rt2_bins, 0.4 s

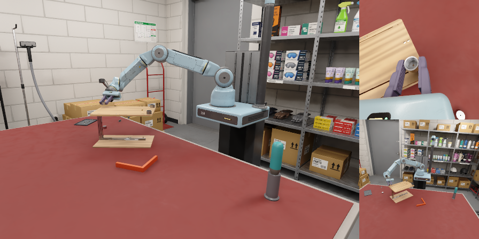R 660 -388 203, 78 45 -43, 50 -86 0, 25. Base. Camera 1217 866 450, -65 -71 -26, -74 68 1

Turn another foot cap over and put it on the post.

0 127 129 120 128 128 128 179 128 128 128
